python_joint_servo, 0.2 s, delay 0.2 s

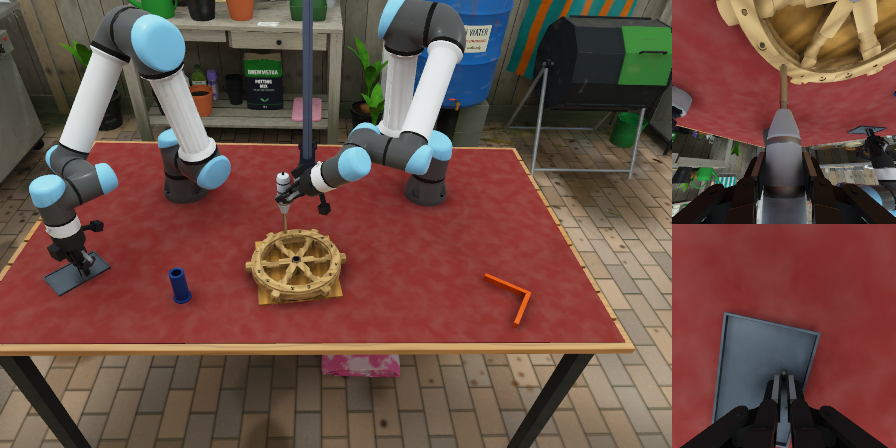R joints -43 12 130 142 90 -12, 464 -617 29, -1 -1 -100, 51 86 -2, 6. L joints 25 6 119 117 41 -100, 327 -55 194, -40 -65 -65, 85 -53 1, 37. Camera 1388 25 1001, -76 5 -65, 3 100 4
right.servo_j([-0.745, 0.215, 2.265, 2.480, 1.578, -0.210])
right.gripper.move(0.006)
left.servo_j([0.440, 0.101, 2.076, 2.047, 0.714, -1.752])
left.gripper.move(0.037)

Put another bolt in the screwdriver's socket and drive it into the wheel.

right.servo_j([-0.750, 0.207, 2.274, 2.478, 1.570, -0.215])
right.gripper.move(0.008)
left.servo_j([0.439, 0.099, 2.075, 2.044, 0.713, -1.754])
left.gripper.move(0.027)
